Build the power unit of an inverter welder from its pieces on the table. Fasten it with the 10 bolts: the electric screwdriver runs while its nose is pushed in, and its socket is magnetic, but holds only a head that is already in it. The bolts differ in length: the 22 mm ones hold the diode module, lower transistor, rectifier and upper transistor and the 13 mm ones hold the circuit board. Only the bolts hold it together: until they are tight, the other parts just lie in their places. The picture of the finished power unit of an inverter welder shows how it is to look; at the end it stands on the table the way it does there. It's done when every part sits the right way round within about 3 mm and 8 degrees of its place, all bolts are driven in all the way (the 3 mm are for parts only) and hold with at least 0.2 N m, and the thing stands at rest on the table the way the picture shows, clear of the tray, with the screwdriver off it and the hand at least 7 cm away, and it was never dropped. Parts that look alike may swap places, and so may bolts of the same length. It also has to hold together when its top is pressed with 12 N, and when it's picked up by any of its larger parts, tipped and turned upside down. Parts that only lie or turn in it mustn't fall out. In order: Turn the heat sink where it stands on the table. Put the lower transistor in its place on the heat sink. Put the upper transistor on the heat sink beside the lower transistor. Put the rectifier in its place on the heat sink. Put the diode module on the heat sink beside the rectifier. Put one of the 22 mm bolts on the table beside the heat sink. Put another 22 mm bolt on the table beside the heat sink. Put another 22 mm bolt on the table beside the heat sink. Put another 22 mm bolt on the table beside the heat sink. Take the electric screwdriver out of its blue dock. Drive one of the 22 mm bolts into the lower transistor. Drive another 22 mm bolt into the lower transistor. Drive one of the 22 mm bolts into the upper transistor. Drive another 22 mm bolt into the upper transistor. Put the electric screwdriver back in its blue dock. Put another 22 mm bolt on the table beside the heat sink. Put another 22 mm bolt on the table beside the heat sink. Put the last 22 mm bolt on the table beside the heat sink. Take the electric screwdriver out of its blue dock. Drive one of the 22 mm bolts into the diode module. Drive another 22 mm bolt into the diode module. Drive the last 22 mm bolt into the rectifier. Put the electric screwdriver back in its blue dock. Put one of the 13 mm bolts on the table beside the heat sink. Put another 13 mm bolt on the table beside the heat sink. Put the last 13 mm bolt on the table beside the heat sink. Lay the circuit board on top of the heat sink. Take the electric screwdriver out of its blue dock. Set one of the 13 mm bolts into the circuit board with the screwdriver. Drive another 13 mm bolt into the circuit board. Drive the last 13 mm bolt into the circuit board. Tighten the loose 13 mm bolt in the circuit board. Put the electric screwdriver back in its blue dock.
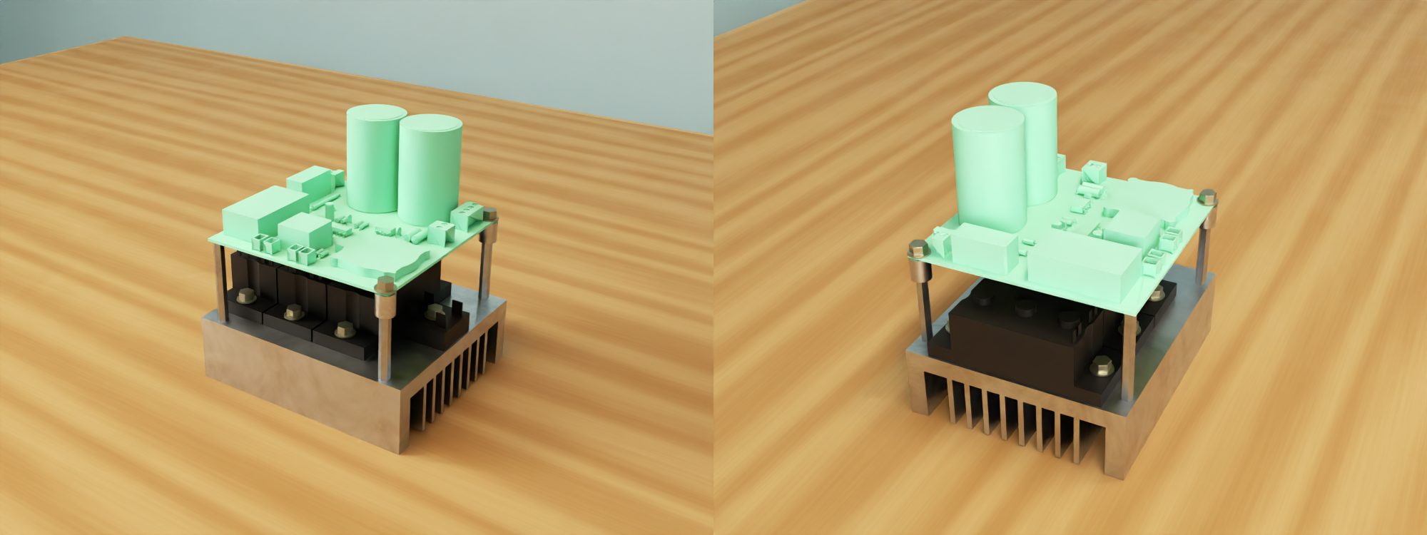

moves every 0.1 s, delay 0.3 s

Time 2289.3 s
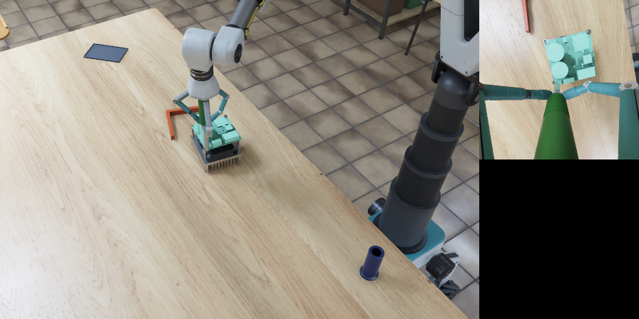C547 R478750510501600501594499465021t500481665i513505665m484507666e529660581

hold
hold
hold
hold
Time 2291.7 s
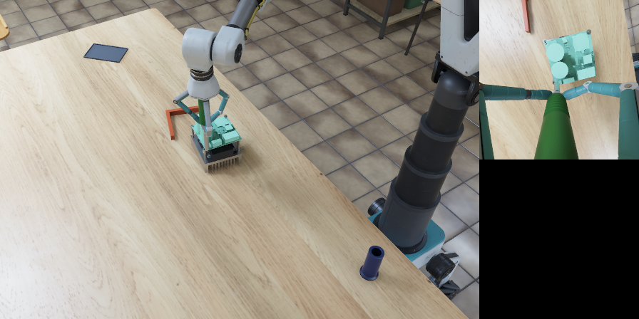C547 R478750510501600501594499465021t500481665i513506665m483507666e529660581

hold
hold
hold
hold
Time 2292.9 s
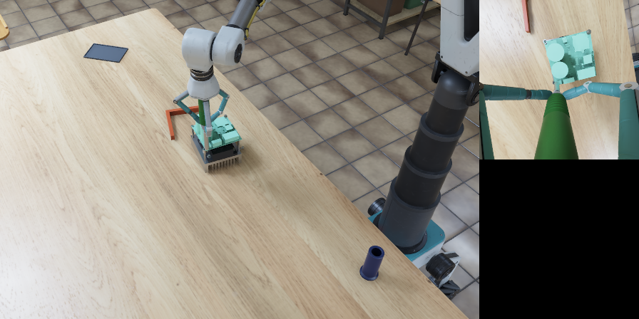C547 R478750510501600501594499465021t500481665i513506665m483507666e529660581

hold
Rm521484485
hold
hold
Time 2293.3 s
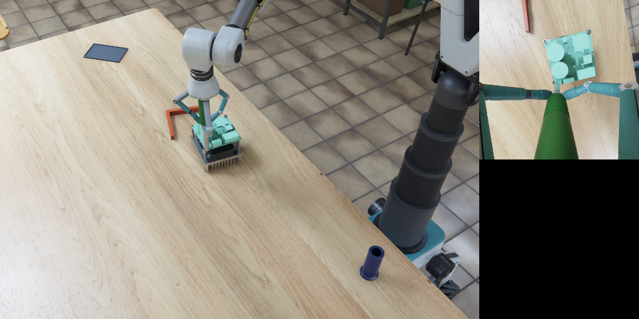C547 R478750510501600501594499465021t500481665i513506665m483507666e529660581

hold
hold
hold
Ri485490487
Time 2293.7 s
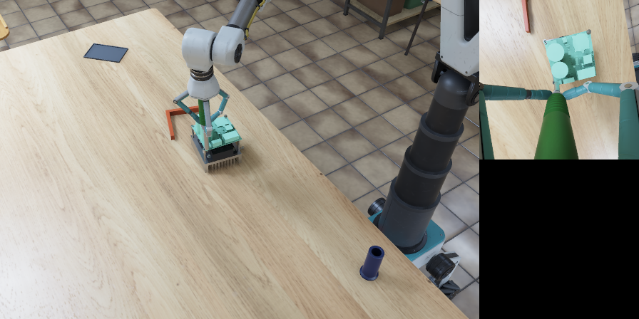C547 R478750510501600501594499465021t500481665i513505665m483507666e529660581

hold
hold
hold
hold
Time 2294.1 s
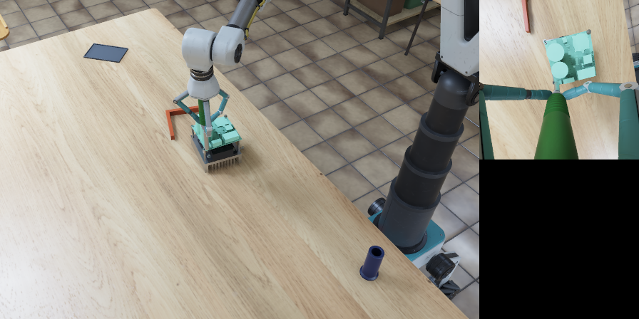C547 R478750510501600501594499465021t500481665i513505665m483507666e529660581

hold
hold
hold
hold
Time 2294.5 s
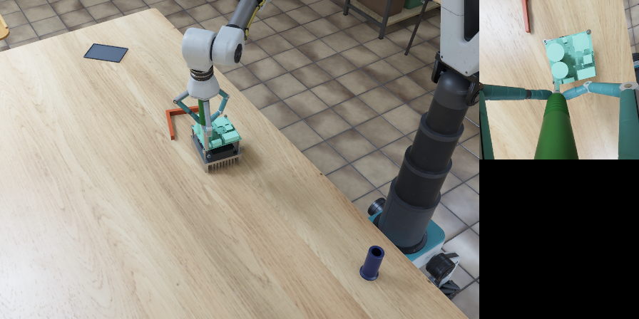C547 R478750510501600501594499465021t500481665i513505665m483507666e529660581

hold
Ri485491487
hold
hold
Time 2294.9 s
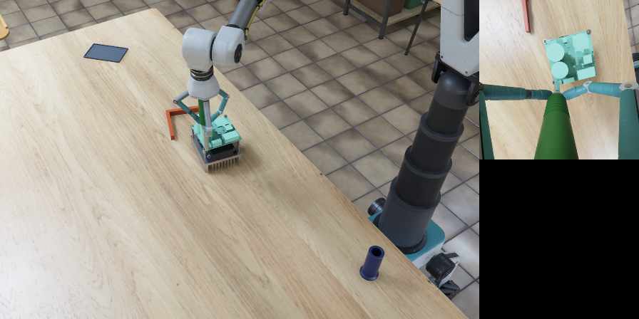C547 R478750510501600501594499465021t500481665i513505665m483507666e529660581

hold
Rm521484484
hold
hold
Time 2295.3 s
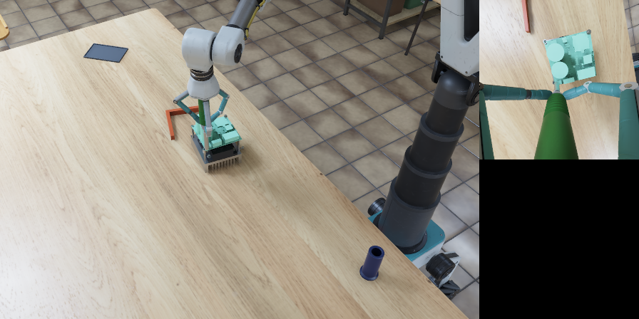C547 R478750510501600501594499465021t500481665i513506665m483507666e529660581

hold
hold
hold
hold
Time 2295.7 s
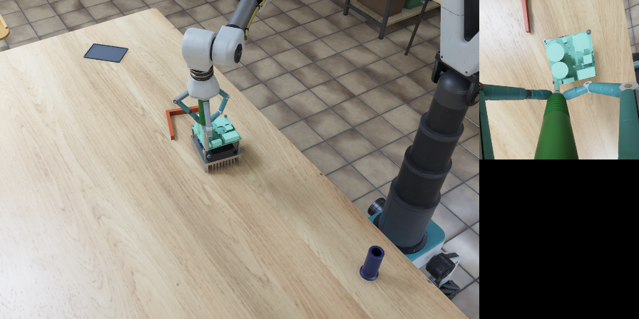C547 R478750510501600501594499465021t500481665i513506665m483507666e529660581

hold
hold
hold
hold
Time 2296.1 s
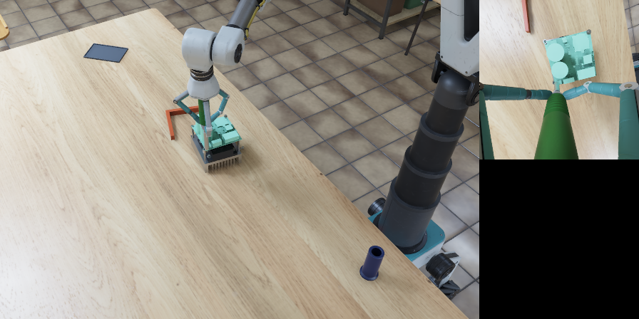C547 R478750510501600501594499465021t500481665i513506665m483507666e529660581

hold
hold
hold
hold
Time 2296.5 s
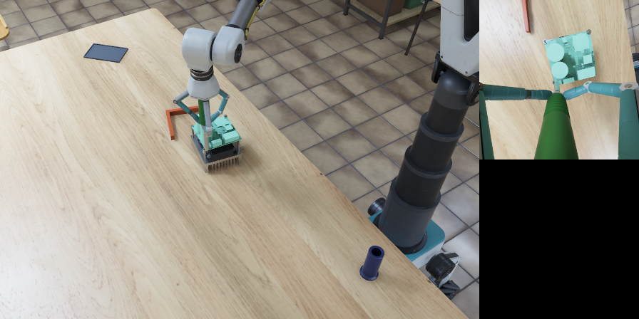C547 R478750510501600501594499465021t500481665i513506665m483507666e529660581

hold
hold
hold
hold
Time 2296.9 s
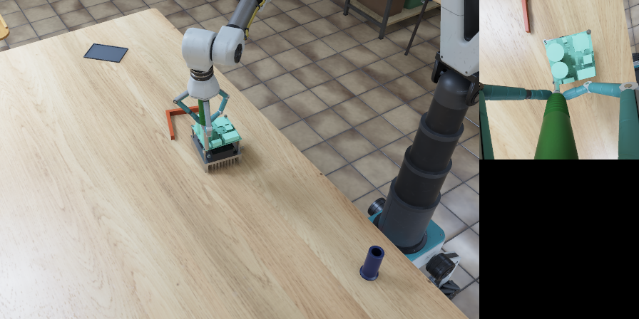C547 R478750510501600501594499465021t500481665i513506665m483507666e529660581

Rm522485484
hold
hold
hold
